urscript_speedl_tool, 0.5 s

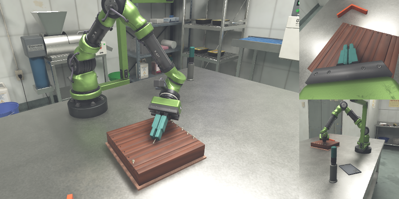R 13 364 546, -34 54 -77, -91 0 41, 6. Camera 432, -1 41 91, 100 2 0

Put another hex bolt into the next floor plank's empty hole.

speedl(in_tool([0.010, 0.001, -0.005, 0.00, -0.01, 0.01]), a=5)
rq_move(255)
